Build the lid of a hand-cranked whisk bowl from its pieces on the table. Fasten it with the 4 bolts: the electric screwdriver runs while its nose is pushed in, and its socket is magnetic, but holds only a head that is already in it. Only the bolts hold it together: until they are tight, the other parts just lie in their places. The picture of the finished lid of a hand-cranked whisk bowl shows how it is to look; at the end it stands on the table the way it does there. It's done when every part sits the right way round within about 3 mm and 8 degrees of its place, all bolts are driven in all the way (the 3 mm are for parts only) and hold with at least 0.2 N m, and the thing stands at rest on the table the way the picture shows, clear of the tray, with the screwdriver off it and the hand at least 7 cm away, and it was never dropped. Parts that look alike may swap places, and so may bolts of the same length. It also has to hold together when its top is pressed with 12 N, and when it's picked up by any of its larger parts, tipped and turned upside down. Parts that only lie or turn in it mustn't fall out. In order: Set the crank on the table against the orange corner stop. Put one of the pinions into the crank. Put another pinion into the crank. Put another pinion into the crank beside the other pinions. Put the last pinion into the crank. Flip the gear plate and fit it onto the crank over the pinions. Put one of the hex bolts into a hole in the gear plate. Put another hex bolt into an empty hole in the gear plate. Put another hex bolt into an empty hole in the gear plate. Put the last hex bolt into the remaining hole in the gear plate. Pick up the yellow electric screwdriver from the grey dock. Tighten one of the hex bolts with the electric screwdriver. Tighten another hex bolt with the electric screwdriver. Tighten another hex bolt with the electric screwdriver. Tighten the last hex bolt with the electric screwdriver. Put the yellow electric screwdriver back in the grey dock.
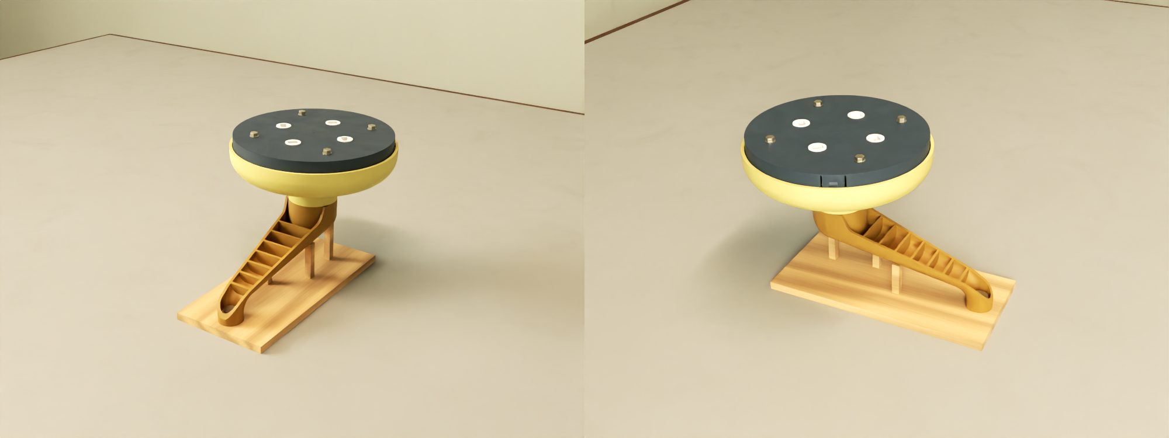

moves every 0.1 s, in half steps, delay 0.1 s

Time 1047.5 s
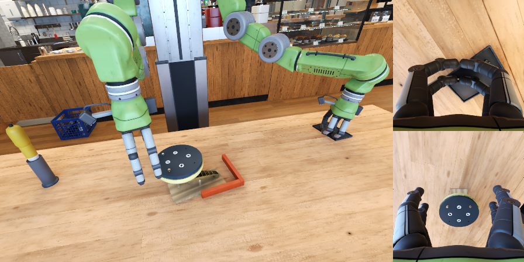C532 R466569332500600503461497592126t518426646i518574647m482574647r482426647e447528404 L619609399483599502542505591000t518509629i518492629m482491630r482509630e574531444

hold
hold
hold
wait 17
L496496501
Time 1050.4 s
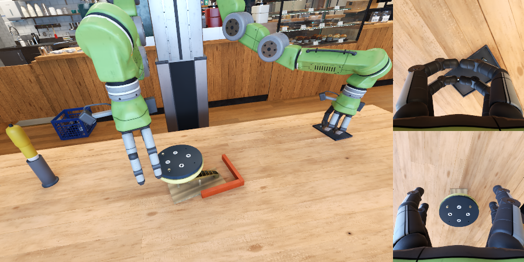C532 R466569332500600503461497592126t518426646i518574647m482574647r482426647e447528404 L619605400484599502542505591000t518509629i518492629m482491630r482509630e573531444

hold
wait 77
L496496499498498501500
L472490489494494502500e481516507
L442482478488490503500
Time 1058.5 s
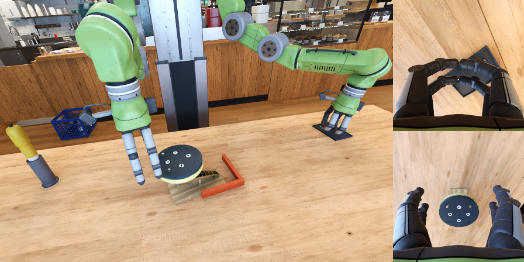C532 R466569332500600503461497592126t518426646i518574647m482574647r482426647e447529404 L617605398483598500540507591000t518509629i518492629m482491630r482509630e572532445

L423474467483484505500
L412470460479482506500
L407472457480482510500
L407472457480482512500
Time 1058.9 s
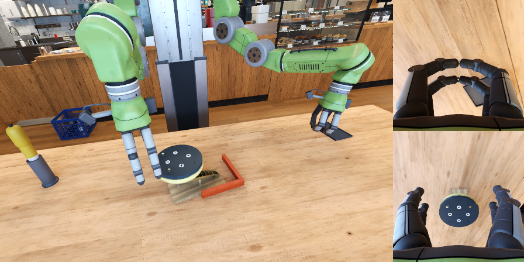C532 R466569332500600503461497592126t518426646i518574647m482574647r482426647e447529404 L599599389480597484528521594000t518509629i518492629m482491630r482509630e559537451

L407472455481482515500
L407472455481482520500
L409470456481482522500
L410470458484484523500
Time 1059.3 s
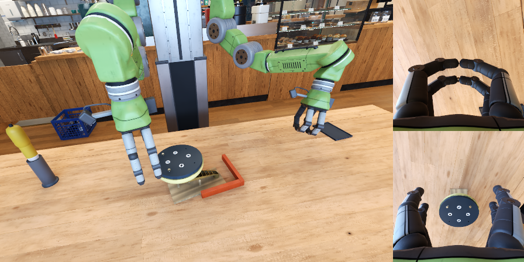C532 R466569332500600503461497592126t518426646i518574647m482574647r482426647e447529404 L579593378472591469512536593000t518509629i518492629m482491630r482509630e550538456

L409470456486486525500e474510511
L409472456487486528500
L407472457488486530500
L409468456490488532500
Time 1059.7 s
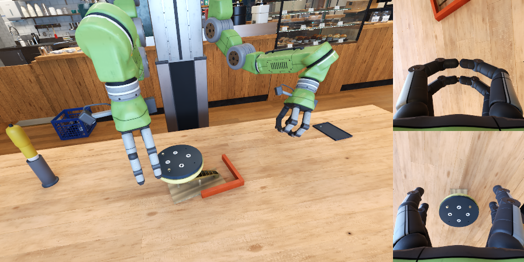C532 R466569332500600503461497592126t518426646i518574647m482574647r482426647e447529404 L562587369462582458497544590000t518509629i518492629m482491630r482509630e546540458

L411466456492490533500
L414464457495490535500
L414464457497492536500
L414462457498494538500
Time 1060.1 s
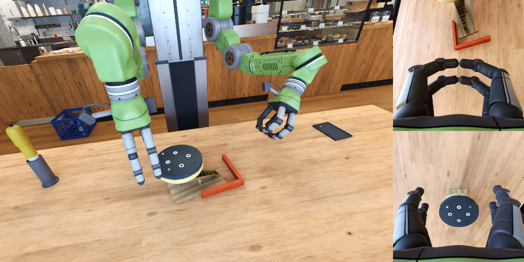C532 R466569332500600503461497592126t518426646i518574647m482574647r482426647e447529404 L540578358445568451477544587000t518509629i518492629m482491630r482509630e542539457

L414462457500494537500
L414462457502496539500
L414464459504498538500
L417468461507498540500
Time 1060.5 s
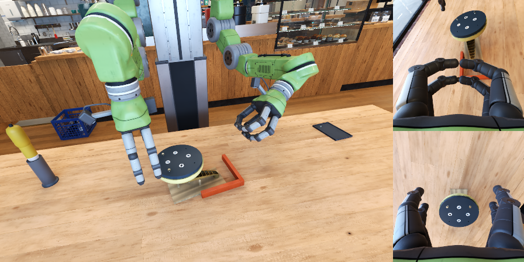C532 R466569332500600503461497592126t518426646i518574647m482574647r482426647e447529404 L524570349432554451465535587000t518509629i518492629m482491630r482509630e541539454

L416476459509500539500
L418484458511502539500
L420490458512504538500
L422496459514504536500
